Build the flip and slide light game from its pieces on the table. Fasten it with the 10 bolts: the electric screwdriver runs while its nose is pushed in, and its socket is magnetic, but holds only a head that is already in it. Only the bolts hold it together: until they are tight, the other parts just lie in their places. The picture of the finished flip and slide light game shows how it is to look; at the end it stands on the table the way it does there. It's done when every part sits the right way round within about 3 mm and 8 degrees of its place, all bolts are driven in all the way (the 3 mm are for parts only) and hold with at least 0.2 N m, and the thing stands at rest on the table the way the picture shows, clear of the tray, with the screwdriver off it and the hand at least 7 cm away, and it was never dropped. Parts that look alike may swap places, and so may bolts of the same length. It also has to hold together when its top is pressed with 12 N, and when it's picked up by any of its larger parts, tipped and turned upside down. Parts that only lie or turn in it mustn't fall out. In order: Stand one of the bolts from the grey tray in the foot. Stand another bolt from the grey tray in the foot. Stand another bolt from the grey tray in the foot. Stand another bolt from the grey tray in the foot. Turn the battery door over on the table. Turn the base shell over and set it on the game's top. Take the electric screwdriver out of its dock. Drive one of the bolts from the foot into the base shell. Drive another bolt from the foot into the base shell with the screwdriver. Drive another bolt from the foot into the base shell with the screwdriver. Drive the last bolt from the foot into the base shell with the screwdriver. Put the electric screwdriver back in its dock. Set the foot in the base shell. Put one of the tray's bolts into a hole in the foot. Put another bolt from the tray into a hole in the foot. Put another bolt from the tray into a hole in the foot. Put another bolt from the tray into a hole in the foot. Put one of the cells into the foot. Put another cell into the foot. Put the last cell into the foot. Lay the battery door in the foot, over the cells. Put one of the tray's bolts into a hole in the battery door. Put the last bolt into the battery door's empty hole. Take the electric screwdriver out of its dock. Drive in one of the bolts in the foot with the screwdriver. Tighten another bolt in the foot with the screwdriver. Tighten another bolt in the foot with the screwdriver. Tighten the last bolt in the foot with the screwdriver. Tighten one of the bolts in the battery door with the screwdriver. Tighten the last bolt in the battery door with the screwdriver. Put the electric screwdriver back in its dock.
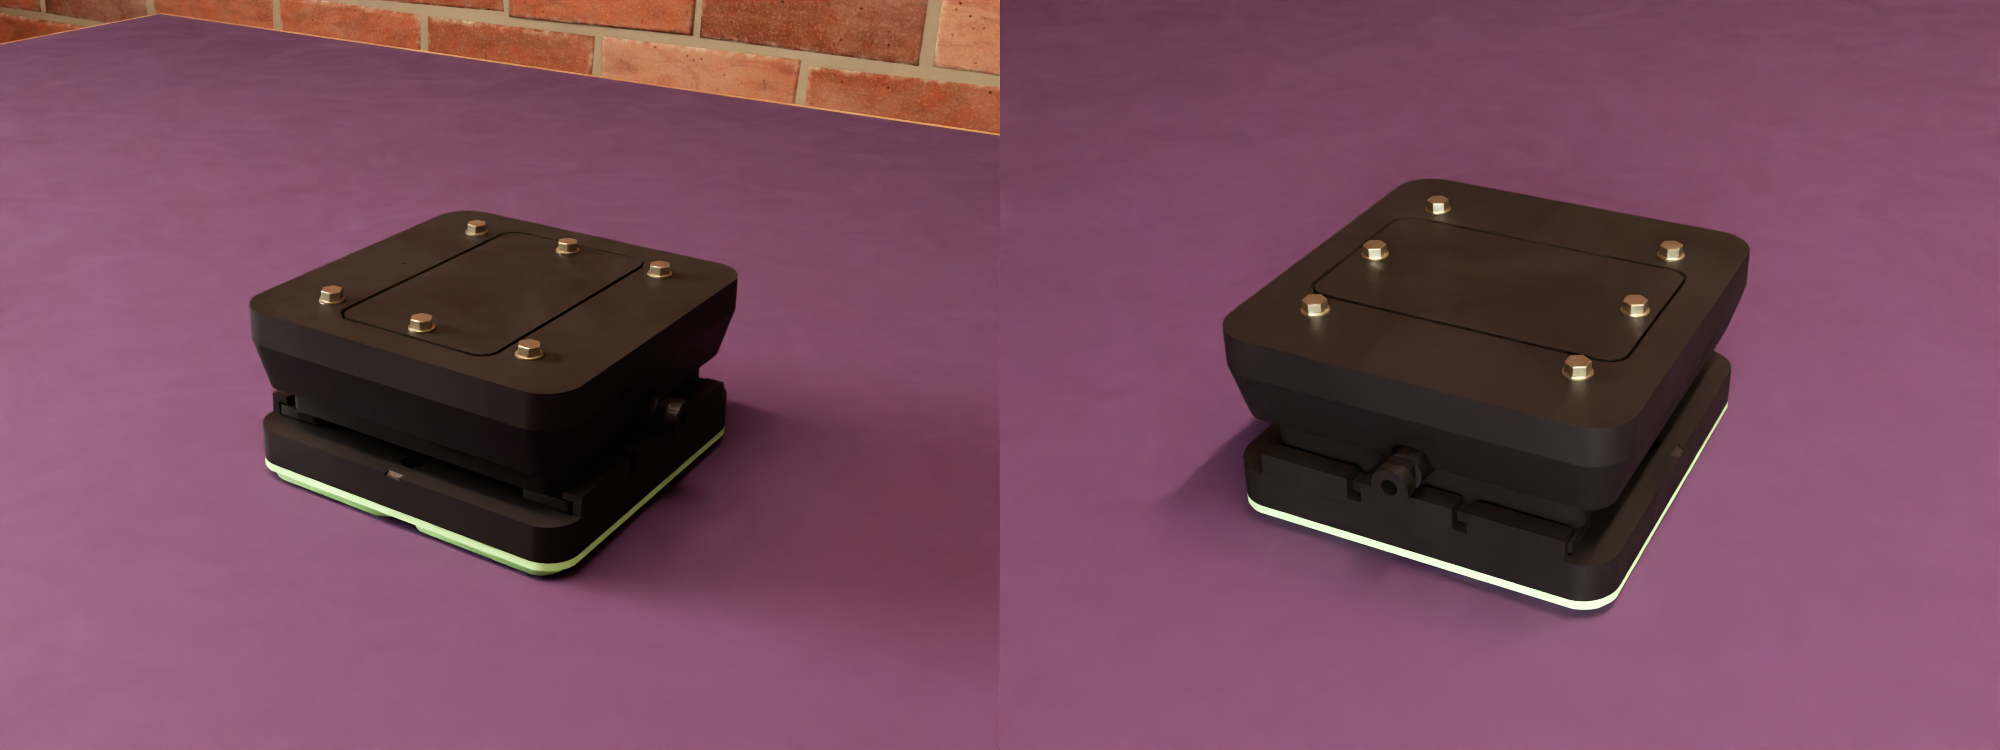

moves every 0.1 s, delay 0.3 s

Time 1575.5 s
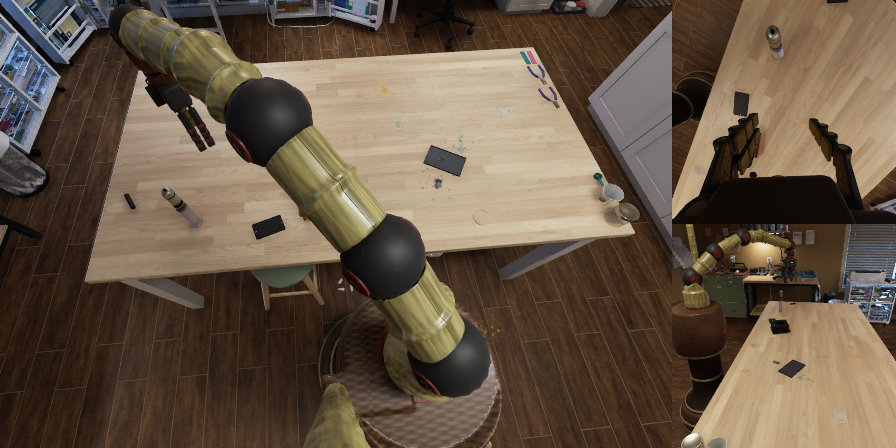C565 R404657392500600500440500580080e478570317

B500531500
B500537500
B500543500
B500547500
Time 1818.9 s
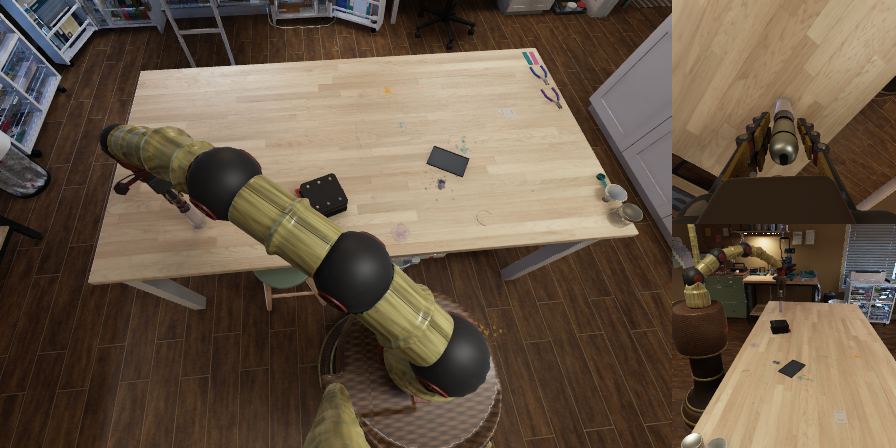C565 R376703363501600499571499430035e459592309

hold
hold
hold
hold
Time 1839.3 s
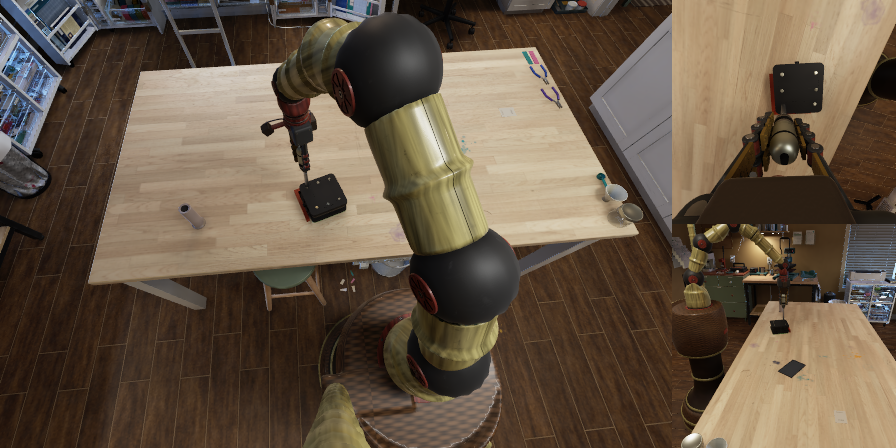C565 R472685389501600499539499408032e512551315

R501497499
hold
hold
hold
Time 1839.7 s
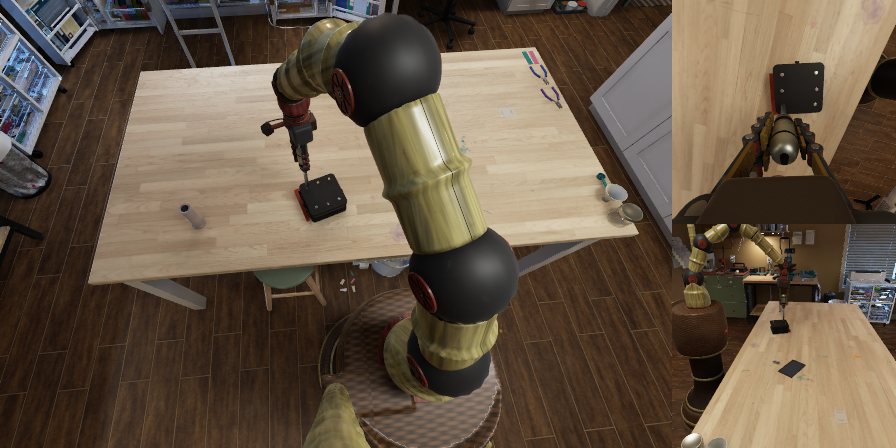C565 R472685389501600499539499408032e511551315

hold
hold
hold
hold
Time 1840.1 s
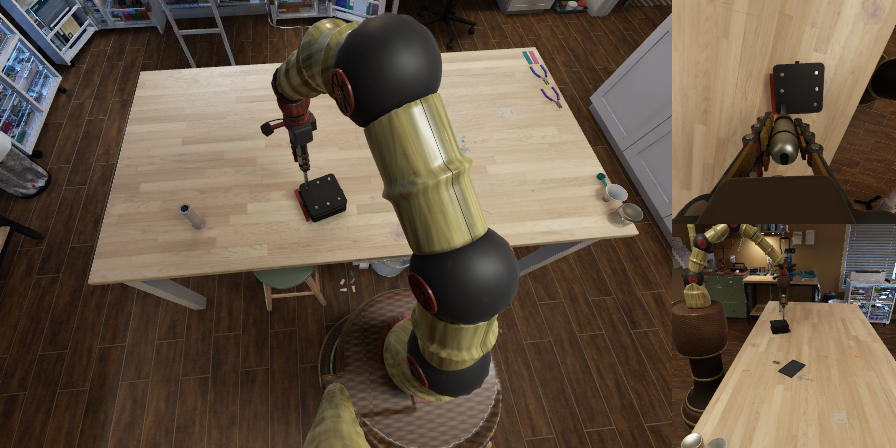C565 R472685389501600499539499408032e512551315

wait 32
R501498499
R501499500
R500501500
R501504499
R501507498
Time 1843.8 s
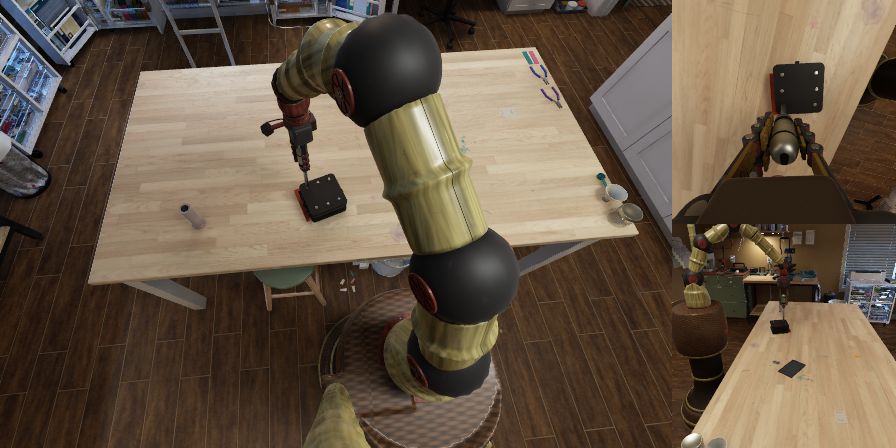C565 R472685389501600499539499408032e511551315

R502508497
R502508497
hold
R501508498
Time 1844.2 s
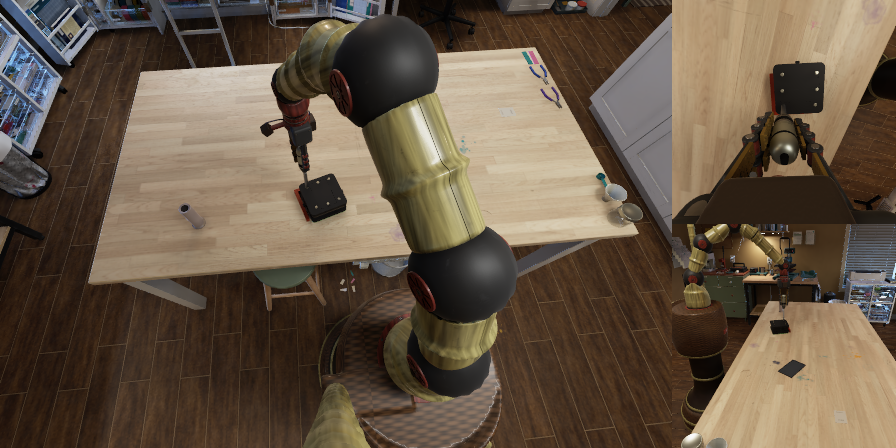C565 R472686390501600499539499408032e511552316

hold
R501509496
hold
hold
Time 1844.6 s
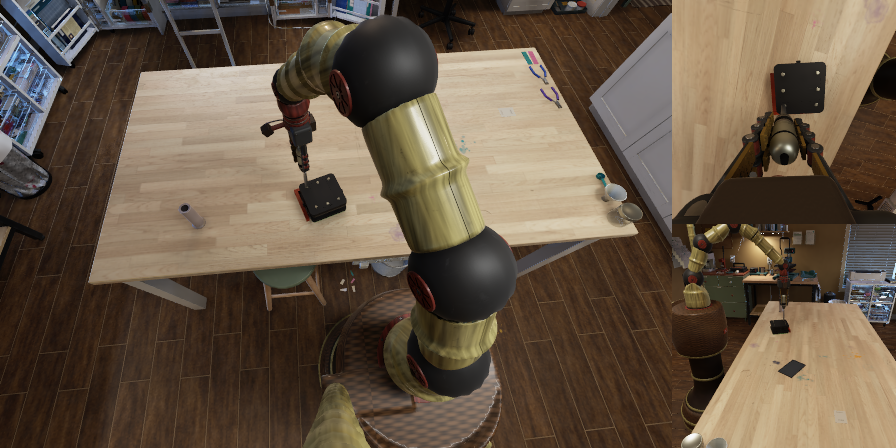C565 R472686390501600500539499408032e510552316

R502509496
hold
R502509498
hold
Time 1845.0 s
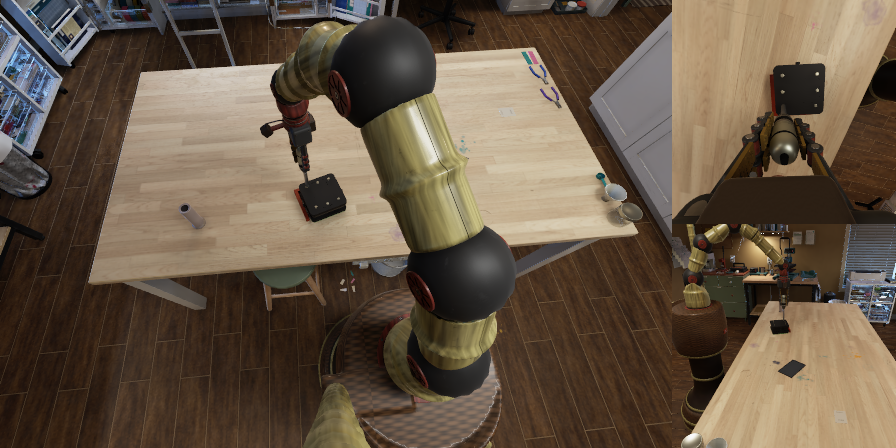C565 R472686390502600499539499408032e510552317

R502510495
hold
R504511497
hold
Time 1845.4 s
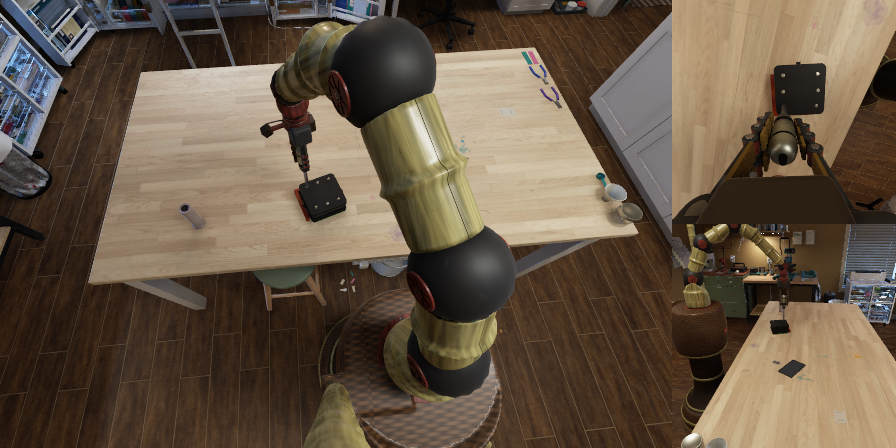C565 R472686390502600499539499408032e510552317

R501512495
hold
hold
hold
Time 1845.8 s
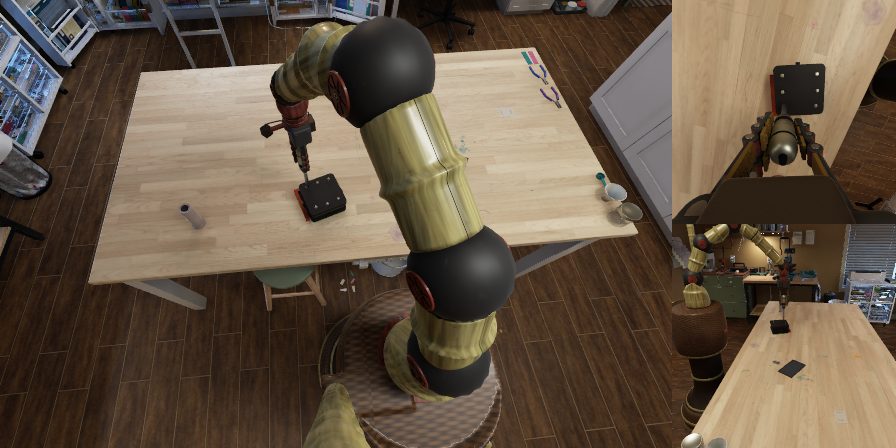C565 R471686390501600498540498408032e510552318

hold
hold
hold
hold
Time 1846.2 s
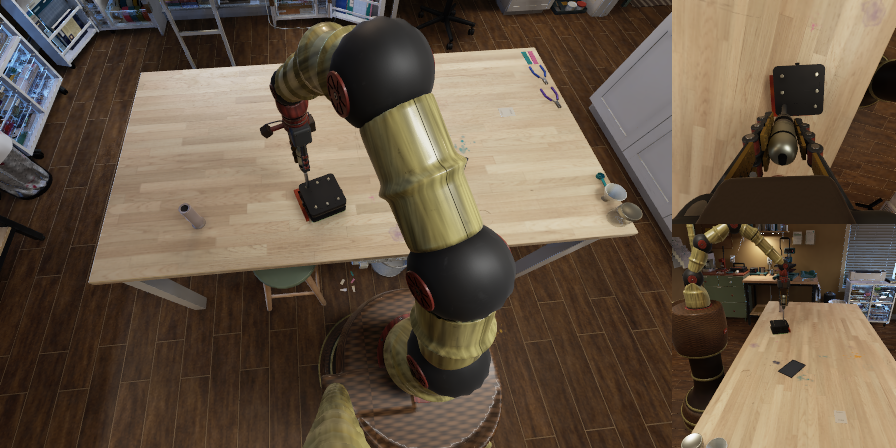C565 R471686390501600498540498408032e510553318

hold
hold
hold
hold
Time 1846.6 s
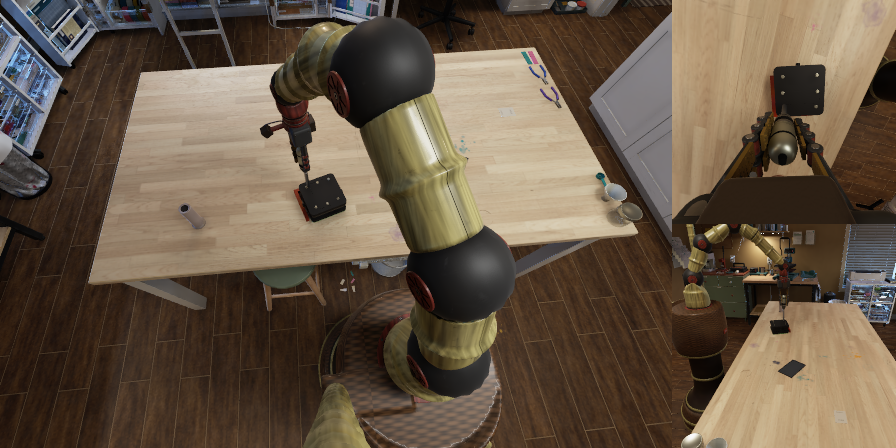C565 R471686390501600499540498408032e510553318

R501512493
hold
hold
hold
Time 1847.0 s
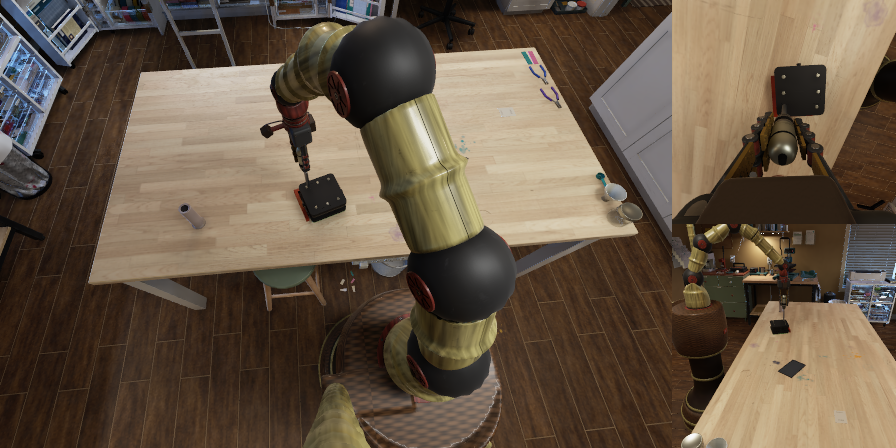C565 R471687390502600498540498408032e509553318

hold
hold
hold
hold
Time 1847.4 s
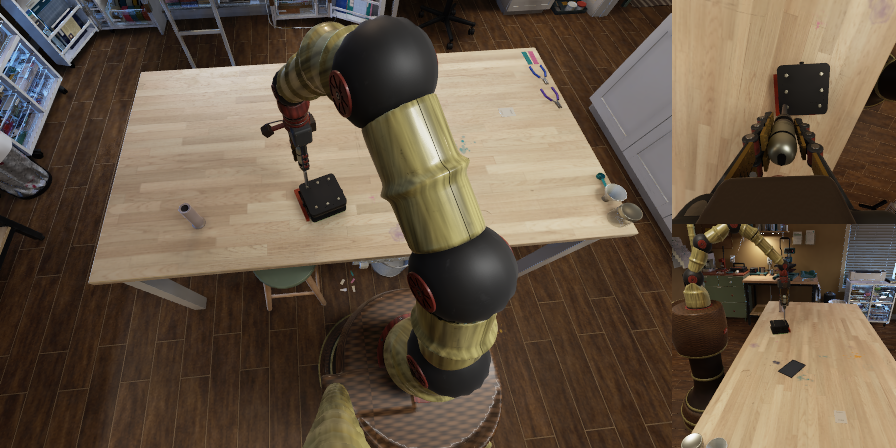C565 R472687390502600500539499408032e509553317

hold
hold
hold
hold
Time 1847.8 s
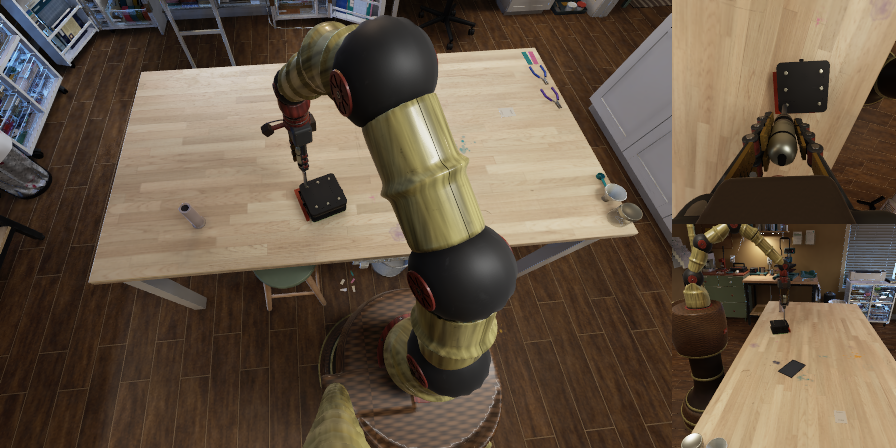C565 R472687391500600502539502408032e511552317

hold
hold
hold
hold
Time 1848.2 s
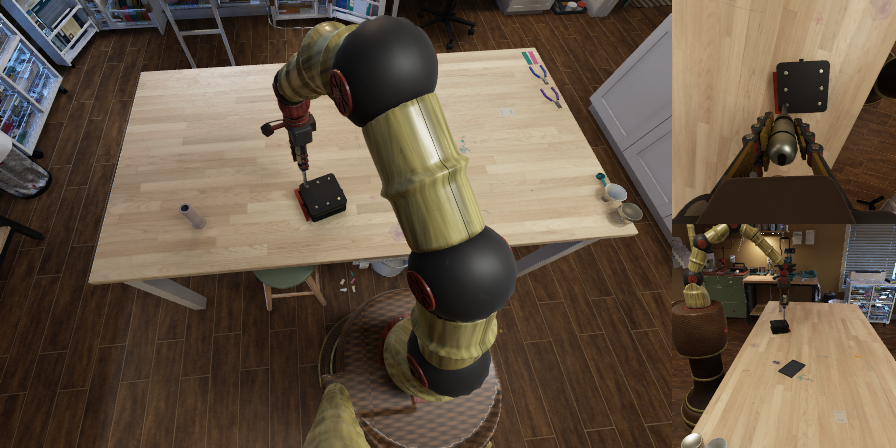C565 R471687391500600502539502408032e511552316

R505510495
R503509492
hold
R503508499
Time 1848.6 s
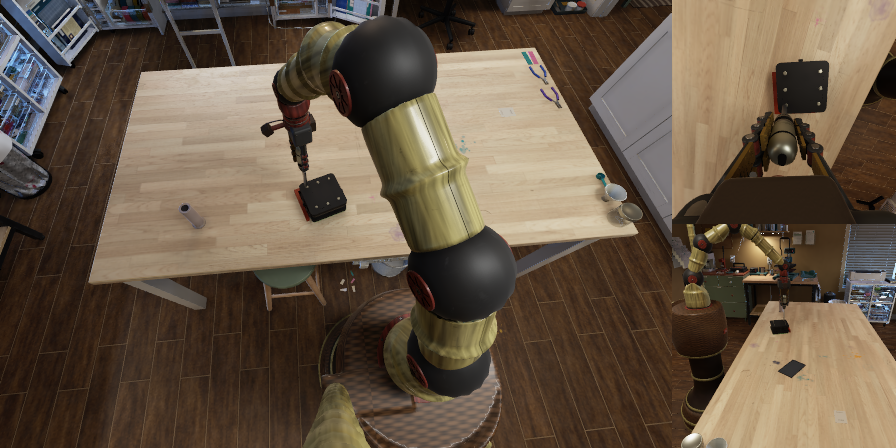C565 R471687391500600501539501408032e511552317

hold
hold
hold
R502508498
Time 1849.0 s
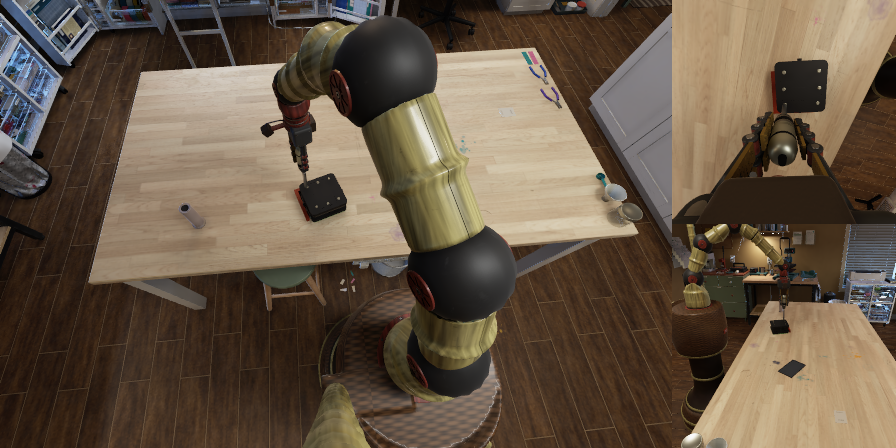C565 R472687391500600501539500408032e511552316

hold
hold
R501508496
hold
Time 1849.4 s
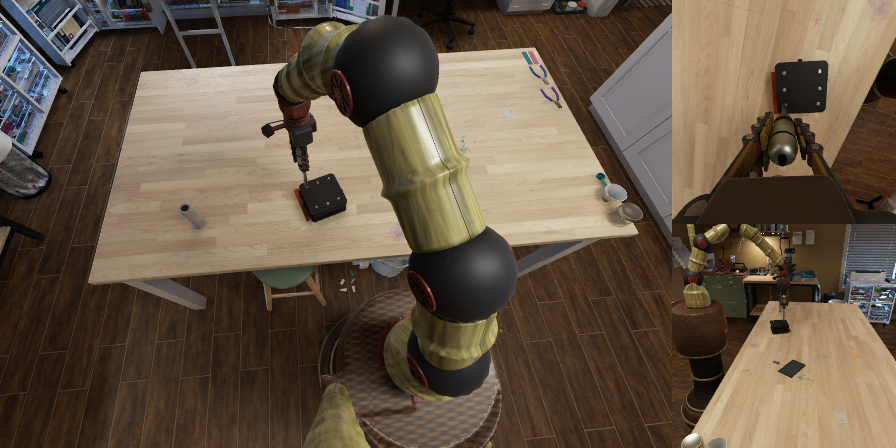C565 R472687390501600501539500408032e510552316

hold
R502509495
hold
hold
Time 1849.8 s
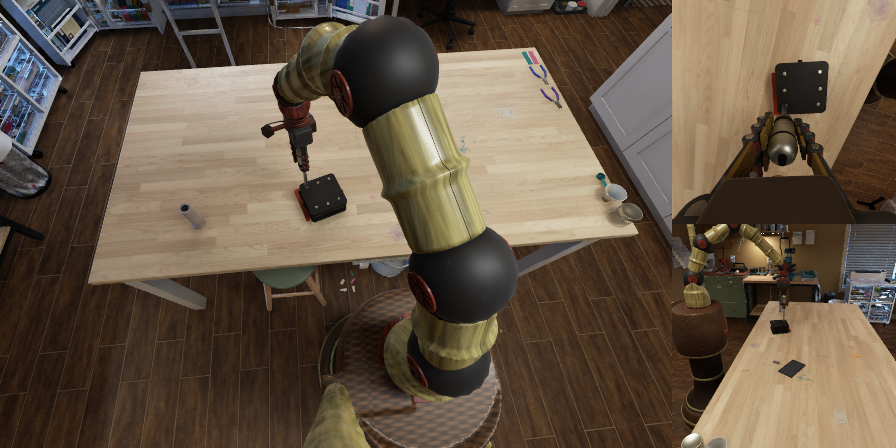C565 R472687390501600500539500408032e510552316

R503509495
hold
hold
hold
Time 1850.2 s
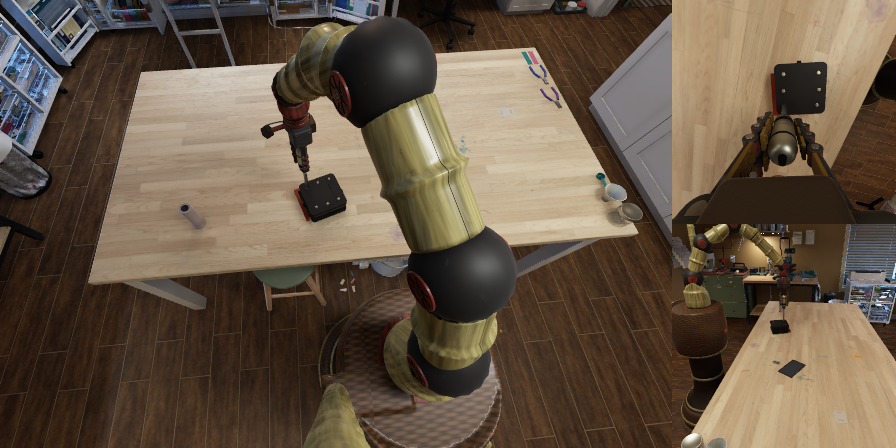C565 R472687390501600500539500408032e510552317

hold
hold
hold
hold
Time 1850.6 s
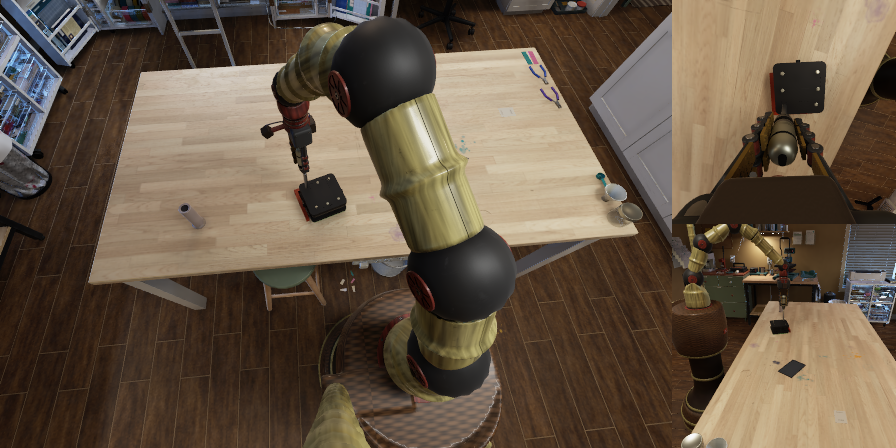C565 R471687390499600500539501408032e511552317

hold
hold
hold
hold
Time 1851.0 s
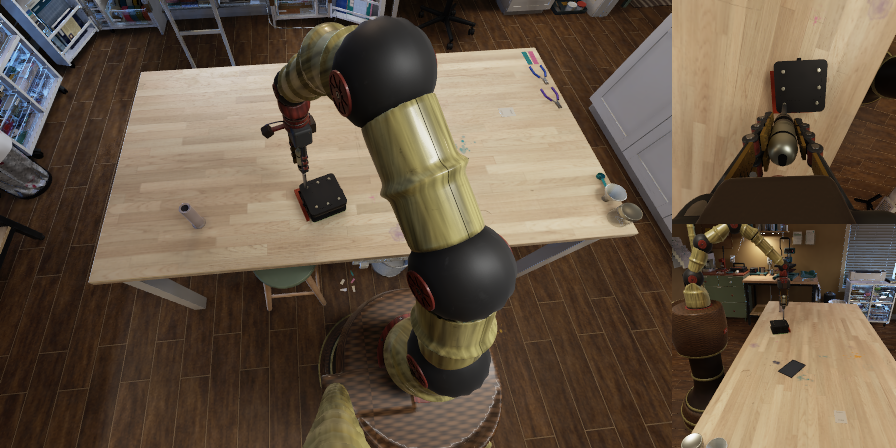C565 R472687390499600501539501408032e511552316

hold
hold
hold
hold
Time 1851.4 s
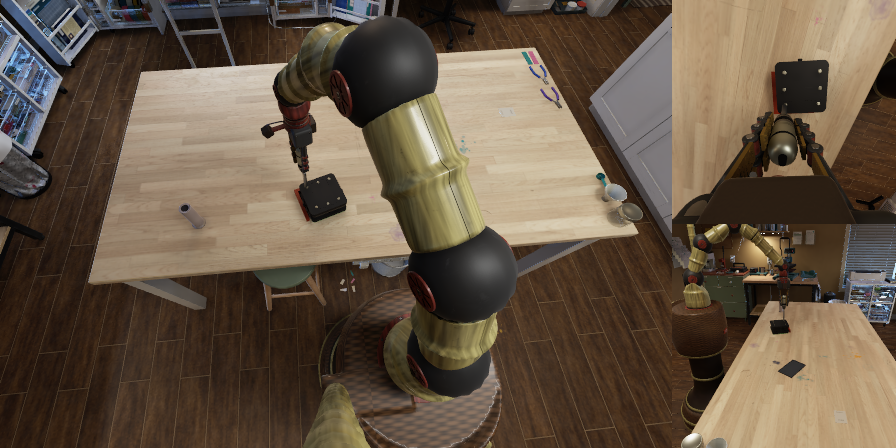C565 R472687390500600501539501408032e510552316

hold
hold
hold
hold
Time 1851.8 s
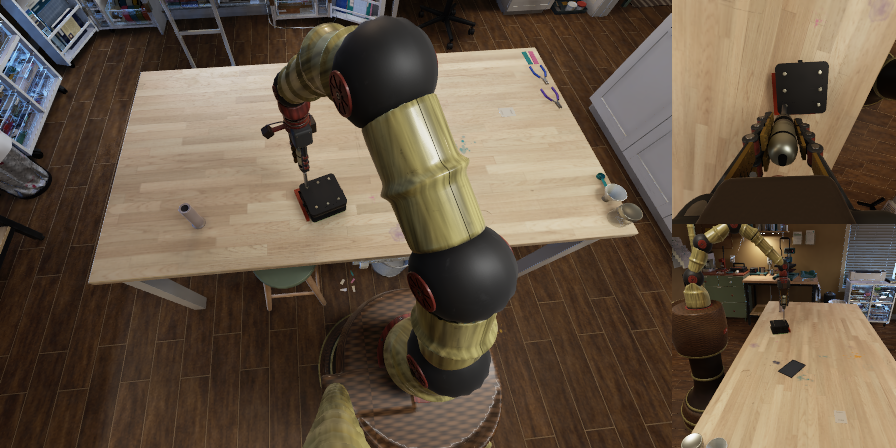C565 R472687390501600500539500408032e510552317

hold
hold
hold
hold
